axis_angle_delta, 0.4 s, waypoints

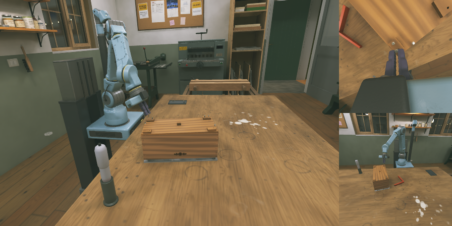R 387 -306 178, 45 -13 -88, -35 -94 -4, 6. Base. Camera 661 -1092 479, -20 91 -35, 98 19 -5

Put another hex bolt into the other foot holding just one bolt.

position: 0.0 0.0 -1.2; rotation: 0.74 -0.66 0.13 0.4; gripper: 0.0
base: 0.0 -0.1 0.0
